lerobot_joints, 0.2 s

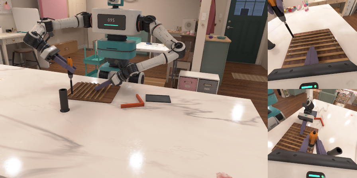R joints 83 32 -92 61 -40 77 -90, 522 -70 176, -26 74 -62, 94 33 0, 27. L joints 52 50 -90 106 -72 21 -60, 398 12 31, 13 -84 -53, -99 -15 0, 0. Torso joints 348. Base. Camera 1454 561 495, -89 -26 -37, -30 95 4
{"right_j1.pos": 82.8, "right_j2.pos": 32.3, "right_j3.pos": -91.7, "right_j4.pos": 61.4, "right_j5.pos": -40.2, "right_j6.pos": 77.2, "right_j7.pos": -89.7, "right_grip.pos": 21, "left_j1.pos": 51.7, "left_j2.pos": 50.2, "left_j3.pos": -89.5, "left_j4.pos": 106.2, "left_j5.pos": -72.0, "left_j6.pos": 21.0, "left_j7.pos": -59.6, "left_grip.pos": 0, "t1.pos": 348.3, "forward.pos": 0.0, "left.pos": 0.0, "turn_left.pos": 0.0}

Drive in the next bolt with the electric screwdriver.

{"right_j1.pos": 82.8, "right_j2.pos": 32.3, "right_j3.pos": -91.7, "right_j4.pos": 61.3, "right_j5.pos": -40.2, "right_j6.pos": 77.3, "right_j7.pos": -89.8, "right_grip.pos": 0, "left_j1.pos": 51.8, "left_j2.pos": 50.0, "left_j3.pos": -89.8, "left_j4.pos": 106.0, "left_j5.pos": -72.4, "left_j6.pos": 21.1, "left_j7.pos": -59.2, "left_grip.pos": 0, "t1.pos": 348.2, "forward.pos": 0.0, "left.pos": 0.0, "turn_left.pos": 0.0}
